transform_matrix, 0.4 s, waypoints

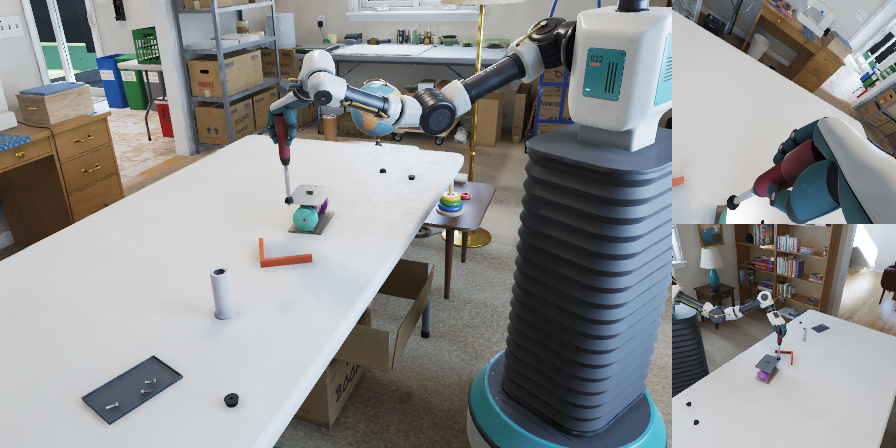R 585 -564 274, 4 -7 -100, 25 -96 7, 22, tips 16 31 123, 24 67 125, 6 69 125, -10 43 56, -22 42 51. Base. Camera 1284 648 682, -52 -74 -43, -81 59 -4
matrix: 0.967 0.254 0.039 0.585 0.256 -0.964 -0.066 -0.564 0.021 0.074 -0.997 0.274; gripper: 0.022; thumb: 0.016 0.031 0.123; index: 0.024 0.067 0.125; middle: 0.006 0.069 0.125; ring: -0.010 0.043 0.056; little: -0.022 0.042 0.051
base: 0.000 0.000 0.000

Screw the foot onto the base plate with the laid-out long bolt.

matrix: 0.967 0.253 0.039 0.585 0.255 -0.965 -0.067 -0.566 0.020 0.075 -0.997 0.274; gripper: 0.009; thumb: 0.017 0.048 0.118; index: 0.022 0.059 0.123; middle: 0.006 0.060 0.121; little: -0.021 0.041 0.051
